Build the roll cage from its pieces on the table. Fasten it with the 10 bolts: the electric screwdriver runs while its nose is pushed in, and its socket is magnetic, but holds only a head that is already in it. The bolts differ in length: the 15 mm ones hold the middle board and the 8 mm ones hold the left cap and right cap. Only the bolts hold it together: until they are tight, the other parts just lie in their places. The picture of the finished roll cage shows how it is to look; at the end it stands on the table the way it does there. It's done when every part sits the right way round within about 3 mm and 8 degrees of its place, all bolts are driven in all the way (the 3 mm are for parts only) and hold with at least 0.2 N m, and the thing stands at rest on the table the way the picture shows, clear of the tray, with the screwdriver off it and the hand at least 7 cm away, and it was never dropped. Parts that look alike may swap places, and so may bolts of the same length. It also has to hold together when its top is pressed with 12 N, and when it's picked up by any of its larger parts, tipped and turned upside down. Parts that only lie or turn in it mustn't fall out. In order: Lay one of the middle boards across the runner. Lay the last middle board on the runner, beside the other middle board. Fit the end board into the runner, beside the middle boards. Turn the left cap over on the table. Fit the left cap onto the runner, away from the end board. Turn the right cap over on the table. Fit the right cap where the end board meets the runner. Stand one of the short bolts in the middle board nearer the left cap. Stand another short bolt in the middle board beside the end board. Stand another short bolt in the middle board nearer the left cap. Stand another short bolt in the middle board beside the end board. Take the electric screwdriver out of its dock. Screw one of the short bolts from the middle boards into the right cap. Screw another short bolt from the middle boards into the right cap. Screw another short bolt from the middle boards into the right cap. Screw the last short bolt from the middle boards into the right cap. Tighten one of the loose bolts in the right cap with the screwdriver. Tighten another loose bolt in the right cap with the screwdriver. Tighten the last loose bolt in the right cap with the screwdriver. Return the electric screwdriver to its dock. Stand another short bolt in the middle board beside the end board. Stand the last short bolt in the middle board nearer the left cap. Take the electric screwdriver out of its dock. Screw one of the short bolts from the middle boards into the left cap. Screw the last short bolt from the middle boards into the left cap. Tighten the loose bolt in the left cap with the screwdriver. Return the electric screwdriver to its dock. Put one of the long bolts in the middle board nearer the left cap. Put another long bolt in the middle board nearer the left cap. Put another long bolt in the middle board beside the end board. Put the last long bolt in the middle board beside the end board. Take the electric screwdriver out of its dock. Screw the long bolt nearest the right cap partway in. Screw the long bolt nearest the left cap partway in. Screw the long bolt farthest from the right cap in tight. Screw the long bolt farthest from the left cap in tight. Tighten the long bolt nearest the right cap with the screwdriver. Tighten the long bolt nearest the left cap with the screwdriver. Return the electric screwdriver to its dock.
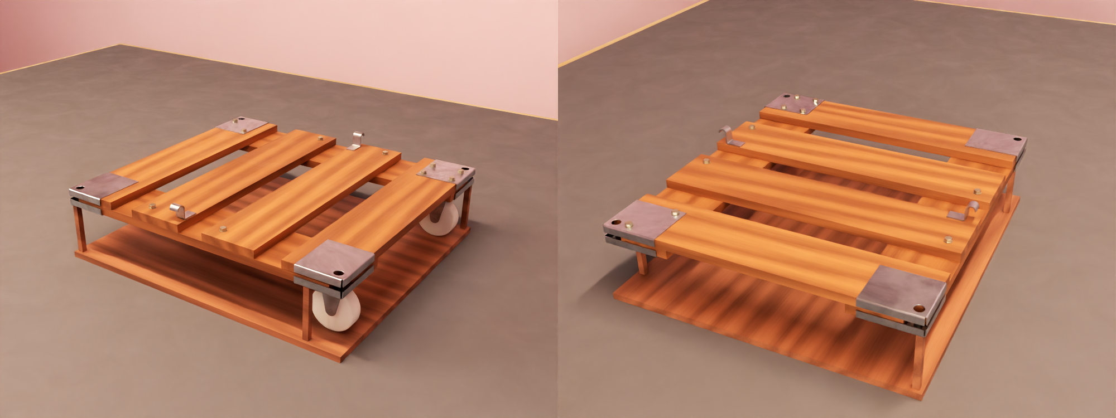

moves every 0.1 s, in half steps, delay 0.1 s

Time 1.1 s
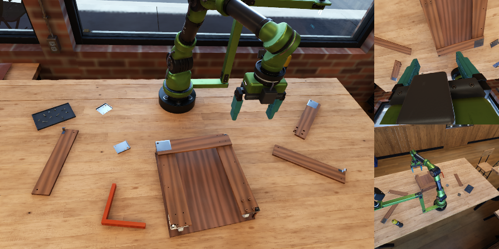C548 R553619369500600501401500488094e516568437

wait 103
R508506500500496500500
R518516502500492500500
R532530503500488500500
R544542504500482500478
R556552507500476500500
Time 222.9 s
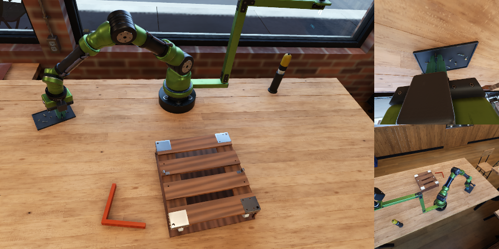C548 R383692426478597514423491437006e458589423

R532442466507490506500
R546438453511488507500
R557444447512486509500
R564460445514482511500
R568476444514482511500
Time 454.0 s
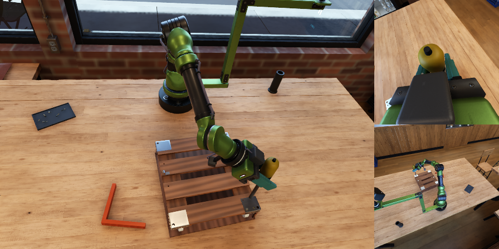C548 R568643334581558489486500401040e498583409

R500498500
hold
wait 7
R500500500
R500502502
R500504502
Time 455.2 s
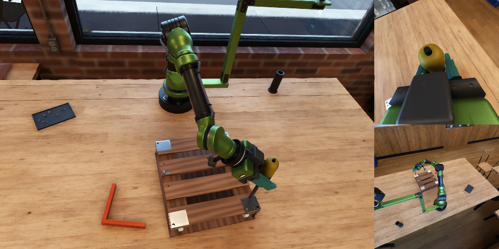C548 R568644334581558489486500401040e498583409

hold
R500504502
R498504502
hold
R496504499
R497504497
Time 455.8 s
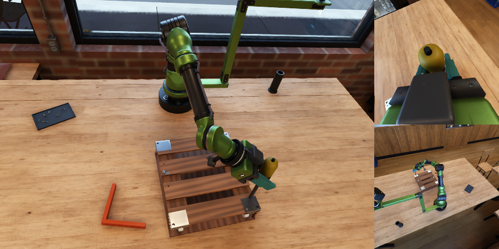C548 R568644334581558488486500401040e497583409

R498504498
R502504498
R504504501
R503504503
hold
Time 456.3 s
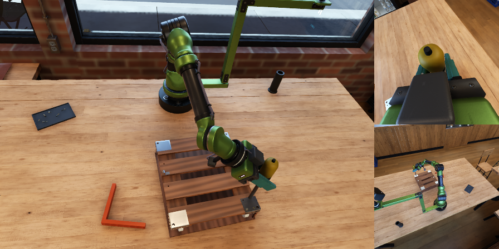C548 R568644334580558489486500401040e498583409

R500506502
R498508502
R500510502
R500510502
R500510502
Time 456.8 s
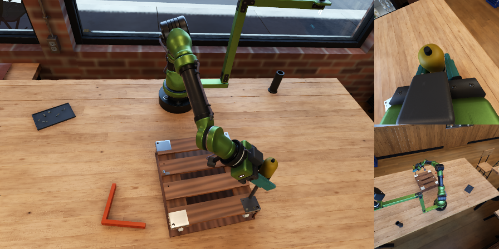C548 R568644334581558488486500401040e497583409

hold
R500510500
hold
hold
hold
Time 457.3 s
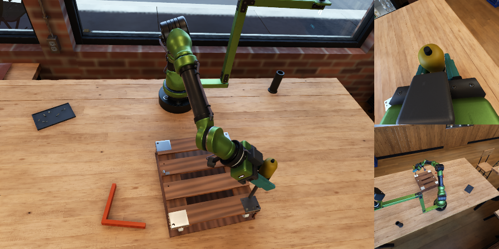C548 R568645334581558489486500401040e497583409

hold
hold
hold
hold
hold
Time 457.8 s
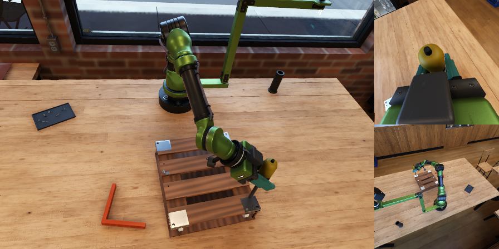C548 R568645334581558489486500401040e497583409

R500508500
R500504500
R500502500
R500502502
R500502502
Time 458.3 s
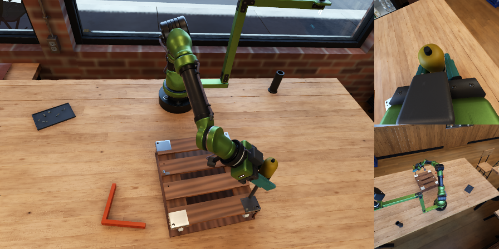C548 R568644334581558489486500401040e497583409

hold
R500504500
hold
hold
hold
hold
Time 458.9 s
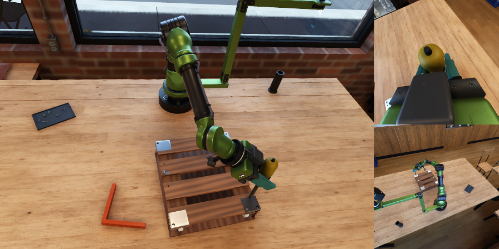C548 R568644334581558489486500401040e497583409

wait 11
R500502500
R500502502
hold
R498502502
R496502501
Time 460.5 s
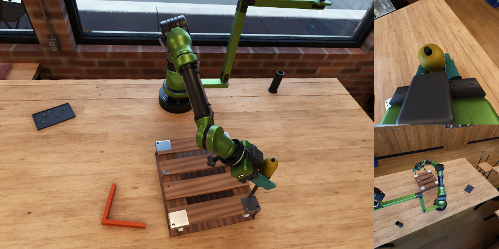C548 R568644334581558488486500401040e497583410

R498502498
hold
R502502498
R504502499
R504502501
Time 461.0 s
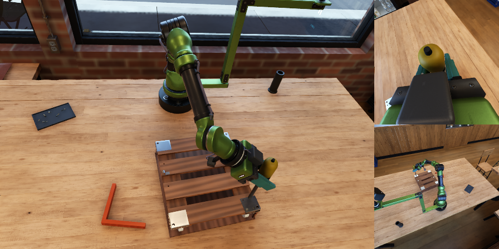C548 R568644334581558489486501401040e497583409

R503502503
R500506502
R498508502
R498510500
R500510500
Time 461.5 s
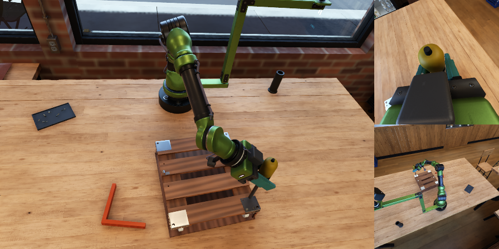C548 R568644334581558488486500401040e497583409

hold
hold
R500510500
hold
hold
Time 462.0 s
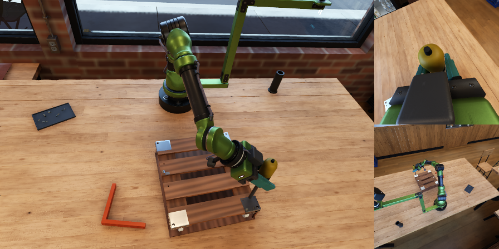C548 R568645334581558489486500401040e497583409

R500510502
hold
hold
hold
hold
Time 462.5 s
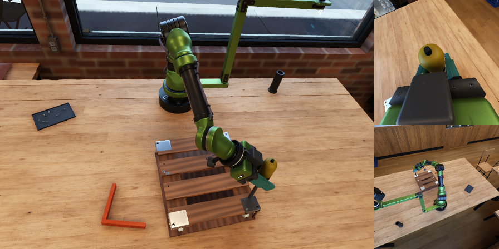C548 R568645334581558488486500401040e497583409

hold
R502508500
R502506500
R502502500
R500500500
